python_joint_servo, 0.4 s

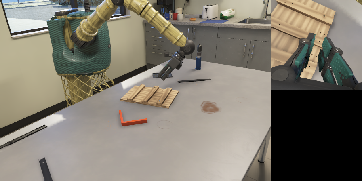R joints 130 24 4 82 -23 -87 5, 694 -441 877, -63 3 -78, 8 100 -3, 19. Torso joints 527. Base. Camera 831 -1718 1374, -22 88 -42, 98 21 -6
arm.servo_j([2.267, 0.422, 0.063, 1.438, -0.399, -1.518, 0.082])
arm.gripper.move(0.019)
torso.move(0.527)
base.move(0.000, 0.000, 0.000)

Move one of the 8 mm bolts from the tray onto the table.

arm.servo_j([2.425, 0.379, 0.047, 1.685, -0.222, -1.103, 0.492])
arm.gripper.move(0.022)
